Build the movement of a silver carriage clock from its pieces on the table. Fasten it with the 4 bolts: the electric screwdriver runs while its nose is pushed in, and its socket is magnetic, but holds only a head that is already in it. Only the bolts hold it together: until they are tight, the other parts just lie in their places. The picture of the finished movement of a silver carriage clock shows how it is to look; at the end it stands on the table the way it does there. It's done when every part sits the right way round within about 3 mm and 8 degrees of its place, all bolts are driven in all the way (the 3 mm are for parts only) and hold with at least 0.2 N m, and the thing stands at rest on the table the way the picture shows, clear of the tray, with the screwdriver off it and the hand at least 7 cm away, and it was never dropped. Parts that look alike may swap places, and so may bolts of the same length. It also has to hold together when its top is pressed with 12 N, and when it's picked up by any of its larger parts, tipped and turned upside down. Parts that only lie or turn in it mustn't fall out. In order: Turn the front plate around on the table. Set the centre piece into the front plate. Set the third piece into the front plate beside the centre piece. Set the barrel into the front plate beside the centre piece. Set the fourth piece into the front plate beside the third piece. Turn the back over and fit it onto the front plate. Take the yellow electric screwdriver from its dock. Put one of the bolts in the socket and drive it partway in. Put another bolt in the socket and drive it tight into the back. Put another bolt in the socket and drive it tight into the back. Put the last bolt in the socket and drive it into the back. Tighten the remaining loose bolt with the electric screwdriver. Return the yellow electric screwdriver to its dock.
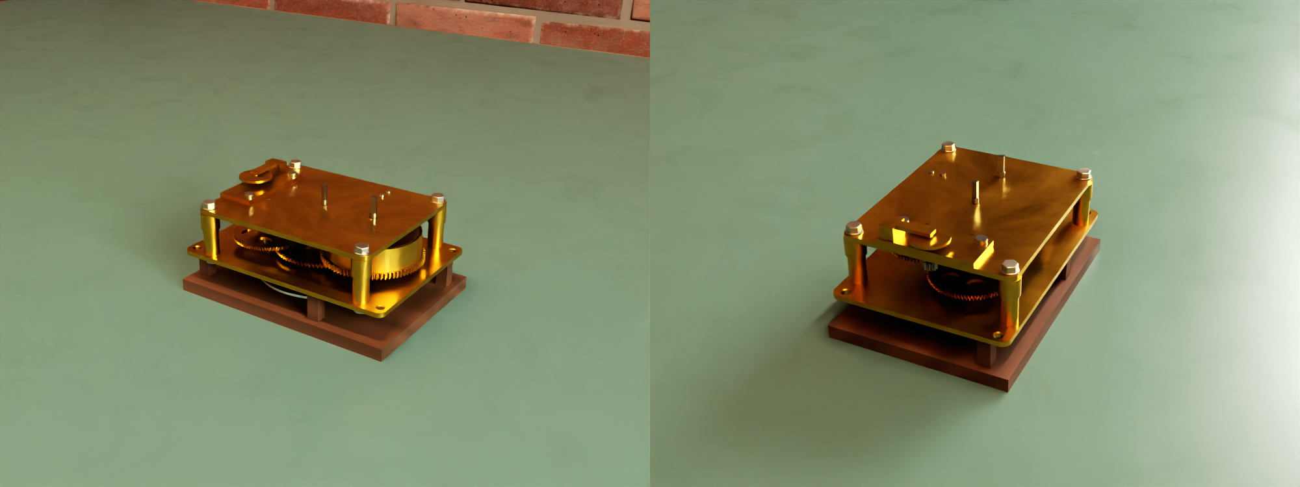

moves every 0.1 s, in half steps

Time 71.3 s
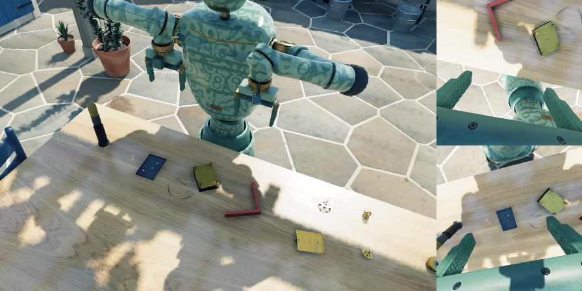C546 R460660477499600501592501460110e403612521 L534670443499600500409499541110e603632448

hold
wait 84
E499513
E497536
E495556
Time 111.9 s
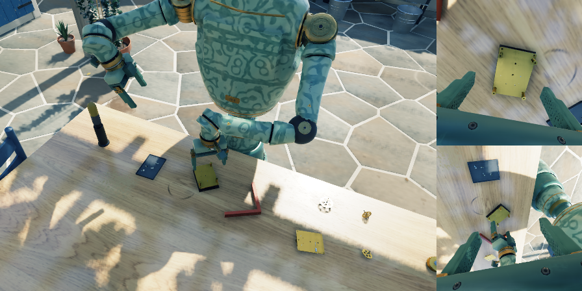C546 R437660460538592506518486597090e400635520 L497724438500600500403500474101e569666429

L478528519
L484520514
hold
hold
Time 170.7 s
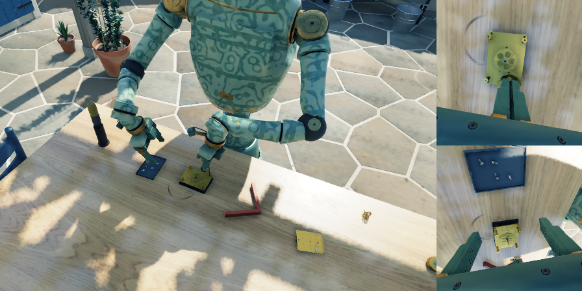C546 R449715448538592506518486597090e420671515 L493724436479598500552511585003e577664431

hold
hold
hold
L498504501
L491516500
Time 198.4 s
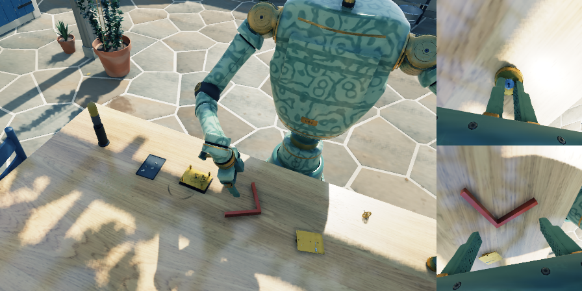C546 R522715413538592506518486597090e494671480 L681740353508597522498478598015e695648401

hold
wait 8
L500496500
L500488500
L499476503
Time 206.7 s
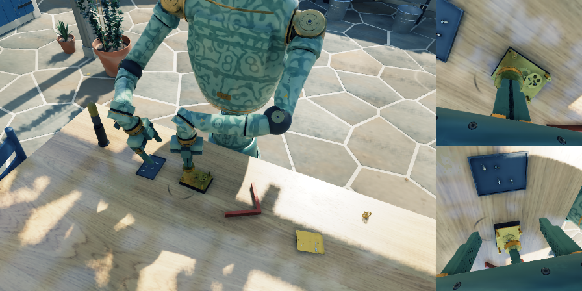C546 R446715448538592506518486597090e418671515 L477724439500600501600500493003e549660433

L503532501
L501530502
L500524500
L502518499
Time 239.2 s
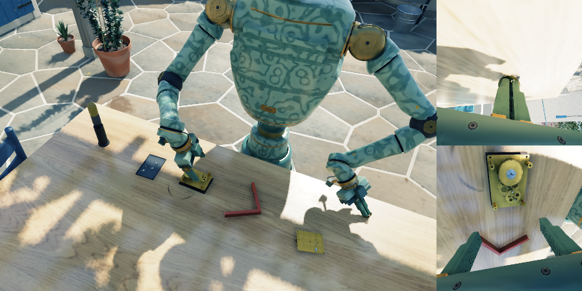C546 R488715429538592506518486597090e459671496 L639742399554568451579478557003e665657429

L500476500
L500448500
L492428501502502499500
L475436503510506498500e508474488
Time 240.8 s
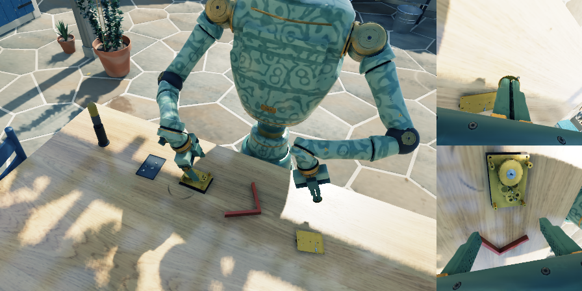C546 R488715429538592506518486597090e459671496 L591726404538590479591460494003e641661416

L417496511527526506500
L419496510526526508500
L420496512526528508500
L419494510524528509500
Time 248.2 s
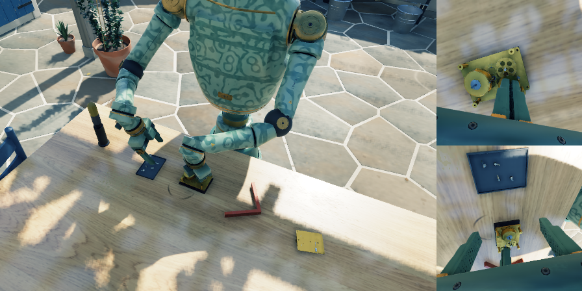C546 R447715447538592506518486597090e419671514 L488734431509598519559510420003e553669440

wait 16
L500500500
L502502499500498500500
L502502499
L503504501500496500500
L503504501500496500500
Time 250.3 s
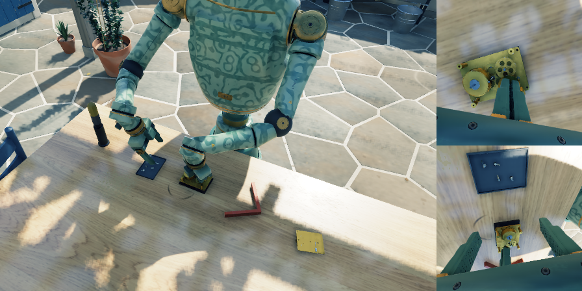C546 R447715447538592506518486597090e419671514 L488734431509598519560510421003e553669440

L503504501
L502504499498498501500
L500504500
L501502502498500501500
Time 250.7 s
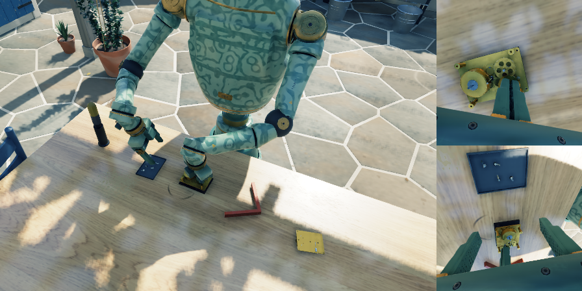C546 R447715447538592506518486597090e419671514 L489735431508598519561510422003e553670440

L499500503498500501500
L501500502498500501500
L500500500498500501500
L500500500498500501500
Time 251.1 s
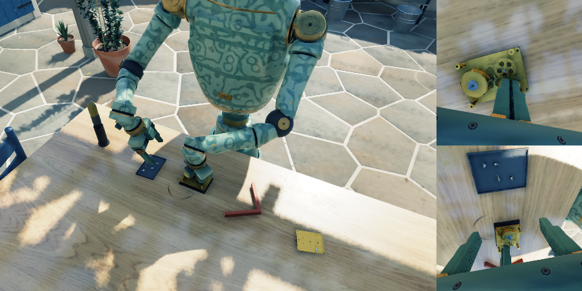C546 R447715447538592506518486597090e419671514 L489735431508598517561509421003e554670440

L501500502498500501500
L501502502496500502500
hold
L503500501496500502500
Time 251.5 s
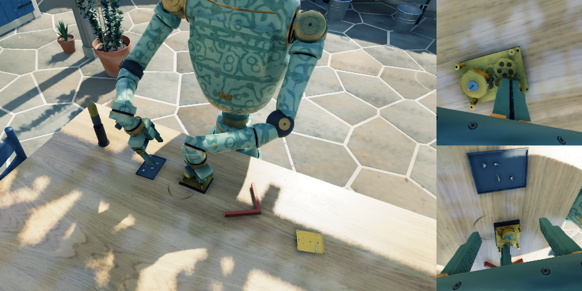C546 R447715447538592506518486597090e419671514 L489736431507599516561508421003e554670440

hold
L501500502496500502500
hold
L500500500
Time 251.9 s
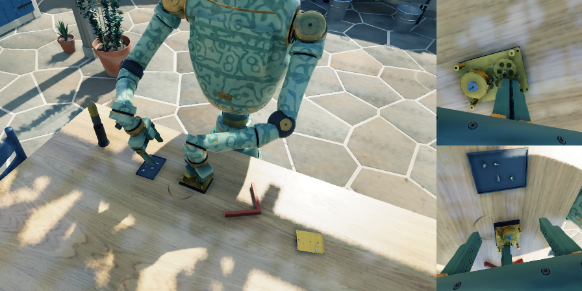C546 R447715447538592506518486597090e419671514 L489736431506599513561507421003e556671441

hold
hold
hold
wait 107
L500500500498500501500
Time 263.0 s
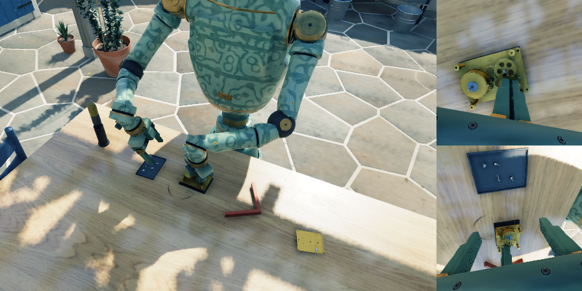C546 R447715447538592506518486597090e419671514 L489736431506599513561507421003e556671441

hold
L501500502494500501500
L501500502492500501500
L501500502490500502500
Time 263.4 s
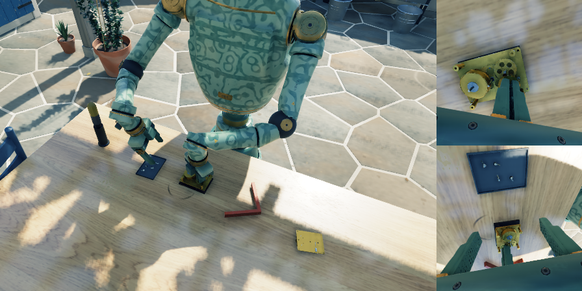C546 R447715447538592506518486597090e419671514 L489736431505599509561504421003e557671441

L502500504490500502500
L502500504487500501500
L502500504487500501500
L501500502490500502500
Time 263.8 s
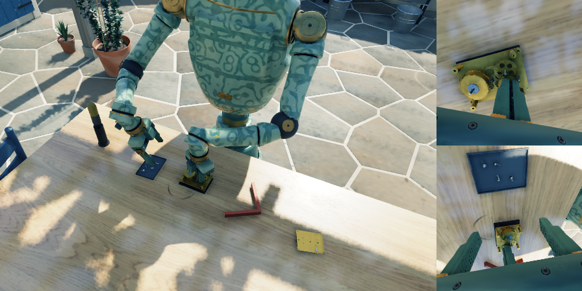C546 R447715447538592506518486597090e419671514 L489736432503600500561498421003e559672441

L501500502494500501500
hold
hold
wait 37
L500500500500498500500
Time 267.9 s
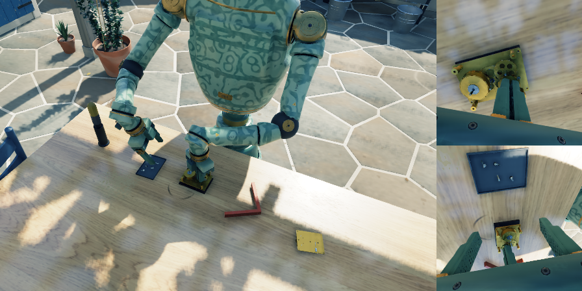C546 R447715447538592506518486597090e419671514 L489736432503600498561497421003e559673441

hold
L500500500498496501500
L502500499498496501500
L502500499500496500500
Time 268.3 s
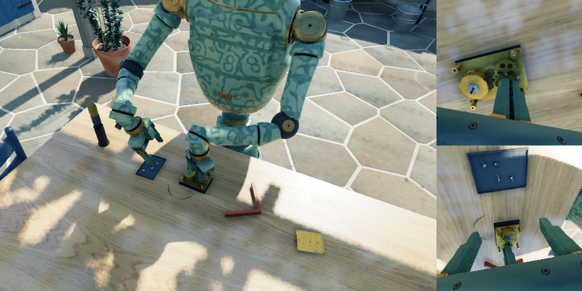C546 R447715447538592506518486597090e419671514 L489736432503600498563496422003e559673441

L500500500500498500515
L500500500500498500511
hold
L501498502
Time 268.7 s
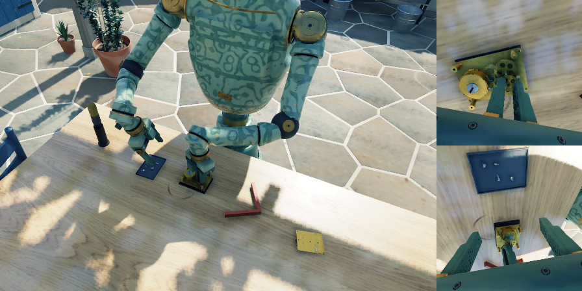C546 R447715447538592506518486597090e419671514 L489736432503600498564497423014e559673441

hold
L501496502
L500488500
L500476500
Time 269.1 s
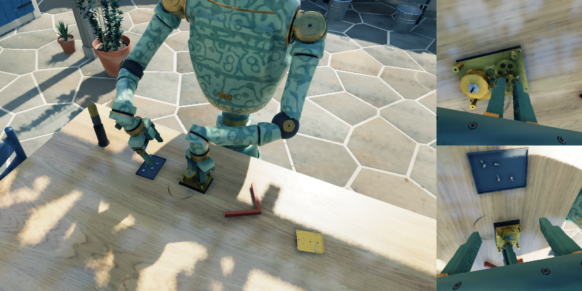C546 R447715447538592506518486597090e419671514 L489735432503600498564497423014e559673441

L508466494500496500505
L525464487500484500500
L547472472498470501509
L569486458498456501500
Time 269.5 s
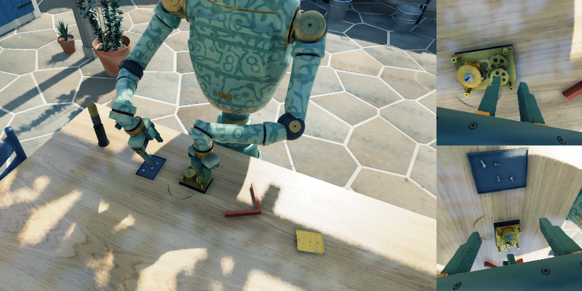C546 R447715447538592506518486597090e419671514 L494728429502600498572497431028e565671438

L583494447501446502509
L587496445501442502500
L589494444499442503509e577494496
L590494446498442501500
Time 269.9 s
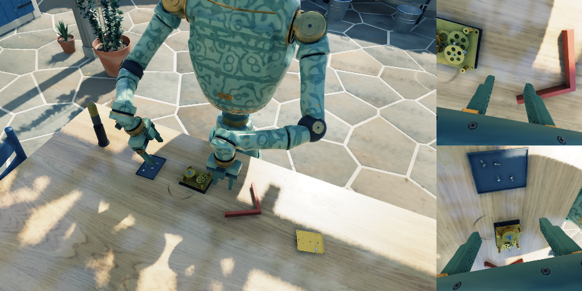C546 R447715447538592506518486597090e419671514 L511727417501600498594498466046e582670436

L587496445500444500509
L586498443500442500500
L586498443501442502509
L585496446501444502500
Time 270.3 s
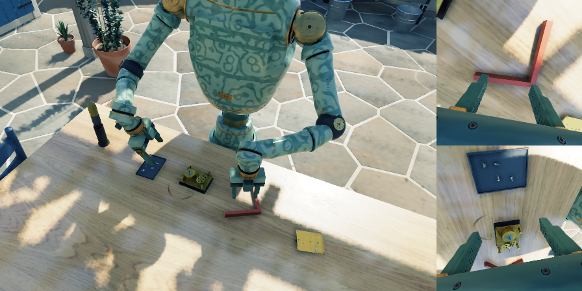C546 R447715447538592506518486597090e419671514 L530726404501600499600499508064e596667435

L587494445500442500509
L585494446500442500500
L583494447498444501509e543484507
L583494447498444501500
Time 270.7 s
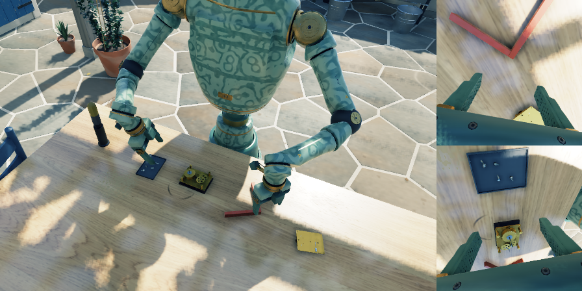C546 R447715447538592506518486597090e419671514 L548725392500600499588500548082e606662436

L586494448500442500509
L588494447501444502500
L586498448501446502508
L584500448500448500500
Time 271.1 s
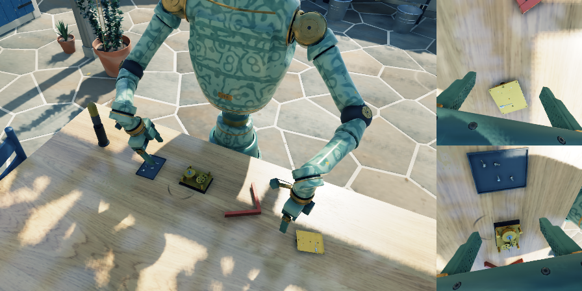C546 R447715447538592506518486597090e419671514 L567724381499600500560500580099e613658437

L573508453500458500500
L561524461499472498500
L545532473497488499500
L528528485
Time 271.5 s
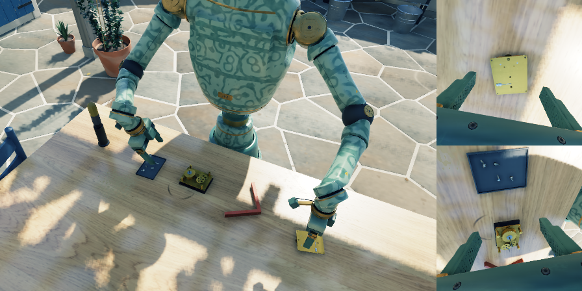C546 R447715447538592506518486597090e419671514 L580728372499600500541500591099e613657436

L515518493500500500504
L505508498
hold
hold
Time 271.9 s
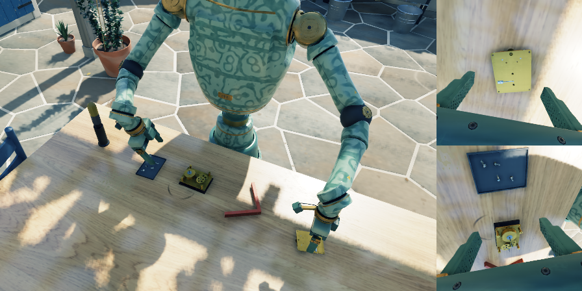C546 R447715447538592506518486597090e419671514 L582731371499600500541500591103e612658436

hold
hold
L500500500500500500503
hold
L498498501500500500495
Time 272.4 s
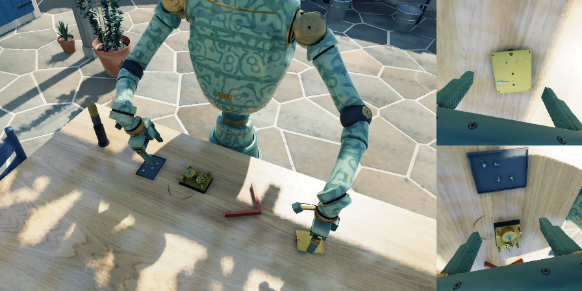C546 R447715447538592506518486597090e419671514 L582731371499600500541500591103e611658436

hold
hold
hold
hold
L501500502
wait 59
L500498500500500500503
L500502500498498501500
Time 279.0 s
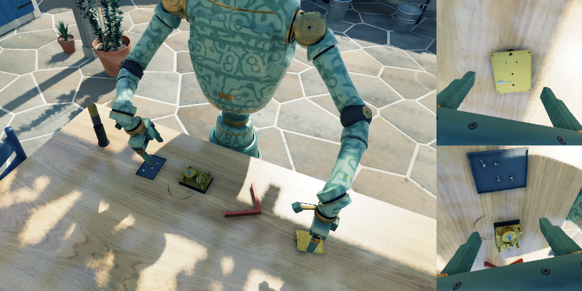C546 R447715447538592506518486597090e419671514 L582731371499600500541500591104e612658436

L498506501498494501495
L495512504502488504500
L494518505502482505489
L490524507501474508500
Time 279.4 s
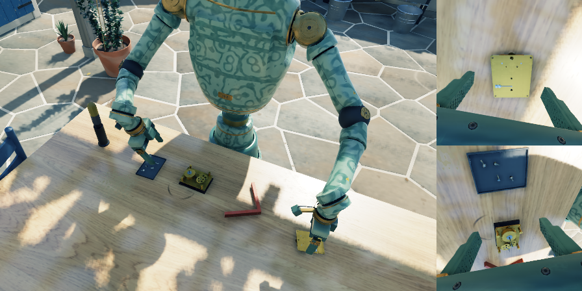C546 R447715447538592506518486597090e419671514 L581734372496600500531501595099e611659436

L488530508501470508487
L488530508501472508500
L490530507503476507500
L493526503502484505500
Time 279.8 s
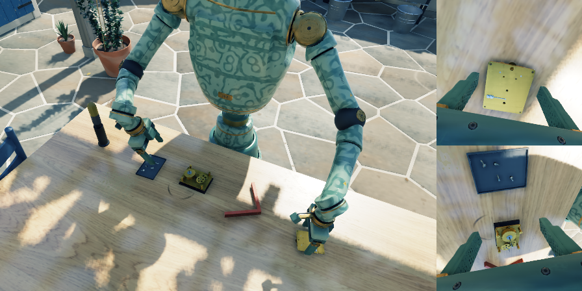C546 R447715447538592506518486597090e419671514 L579740373491600501513500599091e609662437

L496524502
L498518501
L499512503
hold
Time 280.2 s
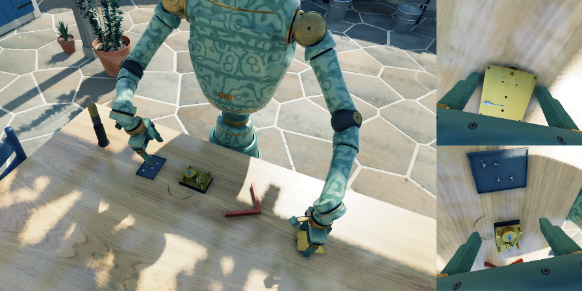C546 R447715447538592506518486597090e419671514 L578744373490599501510500599091e606663437

hold
L500500500500500500460
L500500500500500500460
L500498500500500500460
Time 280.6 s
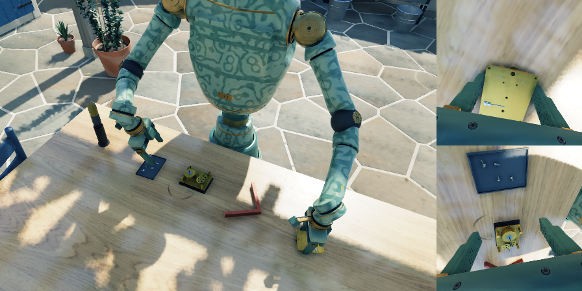C546 R448715447538592506518486597090e419671514 L578745373490599501510500599073e606664437

L500498500500500500490
L500498500500500500490
L500498500500500500490
hold
hold
hold
hold
hold
L501498502
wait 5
R503498501499500498500 L500494500
R504498500500502496500 L500484500
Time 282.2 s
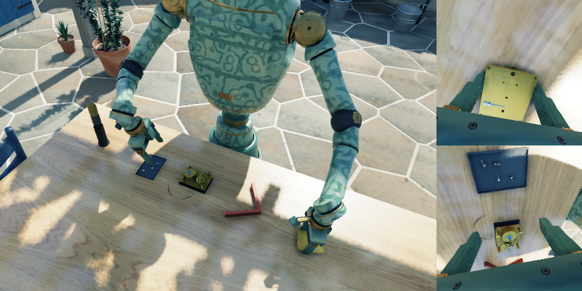C546 R448715447538592506518486597090e419671514 L578744373490599501510500599073e606663437

R509496500499506489504 L500462500
R517492499498510481500 L499436503
R521488497497512475500 L487426510501498506500
R524486496497514470500 L469436523505496515500
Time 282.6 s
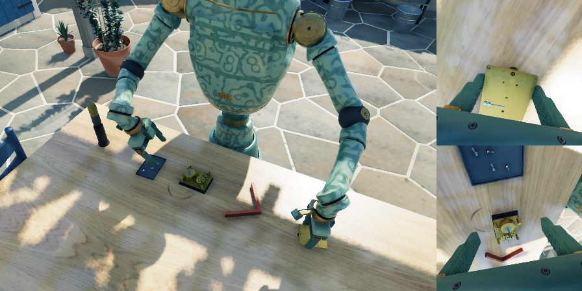C546 R451713446550587502522485596094e420672516 L577733374489599501510500600073e613660438

R527484496497516469500 L449452537508494523500
R529484496498516466500 L431464547511494530500
R528484498499516465500 L422470551511492534500
R527484496499516465500 L420474552514492535500
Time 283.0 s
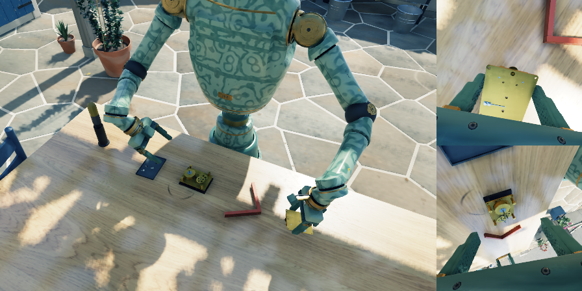C546 R457710446569572494529479593094e422675520 L564725382469595506505495600073e618659441

R527482496500514467504 L423474553514492535500
R527482496500512467500 L421472554514492535500
R525482497501512464500e525520511 L421472554514492535500
R525484497501512464500 L422472551516492535500
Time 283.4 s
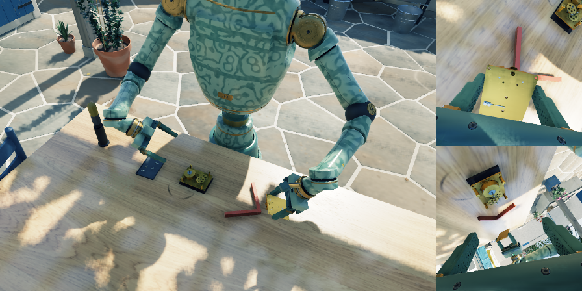C546 R463707445584553487532471590098e425679522 L548720393447584512502487599073e619662445

R526482495501512464500 L422470551516492535500
R524482496501512464500 L423470553516494535500
R523482498501512464500 L425472552516494535500e485534529
R523482498503510463500 L423470553516494535500
